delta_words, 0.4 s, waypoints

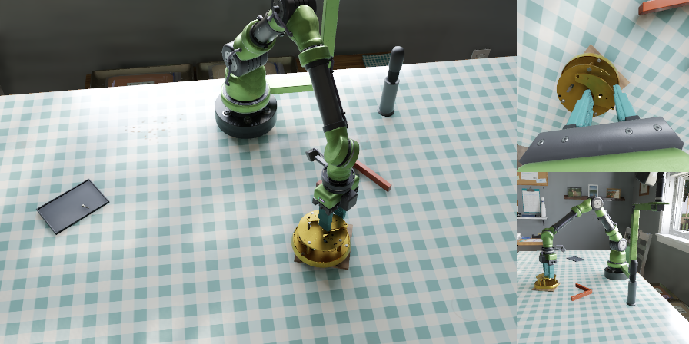R 161 1135 830, 0 100 -1, 72 1 69, 39. Camera 1974, 0 76 65, 100 0 0

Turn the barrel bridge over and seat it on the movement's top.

R down 5 tipaway 0 close 1
